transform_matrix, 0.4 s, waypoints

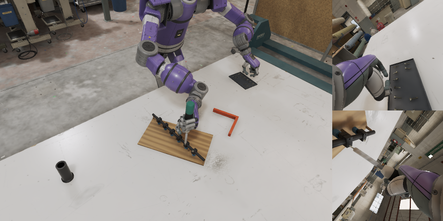R 672 -459 942, 0 -100 -2, 100 0 -4, 0, tips 35 63 103, 20 37 69, 6 36 68, -9 33 62. L 442 243 785, 3 1 -100, -94 -34 -3, 3, tips 17 -34 107, 18 -61 108, 7 -43 74, -10 -40 66. Base. Camera 1149 -800 1596, -61 39 -69, 53 85 1
right matrix: -0.036 0.999 0.000 0.672 0.022 0.000 -1.000 -0.459 -0.999 -0.036 -0.022 0.942; gripper: 0.000; thumb: 0.035 0.063 0.103; index: 0.020 0.037 0.069; middle: 0.006 0.036 0.068; ring: -0.009 0.033 0.062
left matrix: 0.336 -0.942 0.025 0.442 -0.942 -0.336 0.009 0.243 0.000 -0.027 -1.000 0.785; gripper: 0.003; thumb: 0.017 -0.034 0.107; index: 0.018 -0.061 0.108; middle: 0.007 -0.043 0.074; ring: -0.010 -0.040 0.066
base: 0.000 0.000 0.000

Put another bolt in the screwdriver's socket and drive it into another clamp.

right matrix: -0.035 0.999 -0.001 0.670 0.028 0.000 -1.000 -0.458 -0.999 -0.035 -0.028 0.938; thumb: 0.034 0.064 0.102; index: 0.022 0.046 0.057; middle: 0.006 0.043 0.058; ring: -0.011 0.043 0.054
left matrix: 0.336 -0.942 0.025 0.442 -0.942 -0.336 0.008 0.243 0.001 -0.027 -1.000 0.785; gripper: 0.004; thumb: 0.017 -0.034 0.106; middle: 0.006 -0.044 0.074
